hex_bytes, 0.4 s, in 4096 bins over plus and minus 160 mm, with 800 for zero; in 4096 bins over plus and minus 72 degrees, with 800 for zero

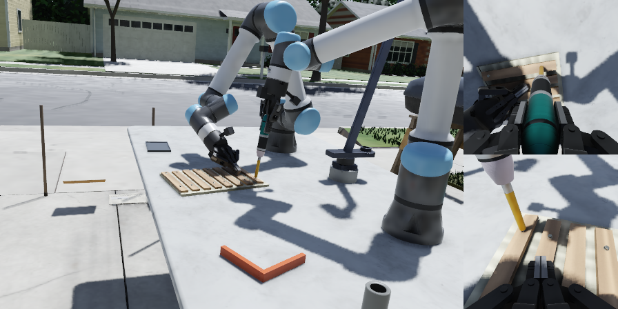R 41 406 1314, 59 52 -62, -73 1 -68, 0. L 132 245 1289, -16 98 -8, 31 -2 -95, 29. Camera 443, 2 26 96, 100 -7 0

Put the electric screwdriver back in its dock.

800800800800800800FFF79F812802800845808C4A
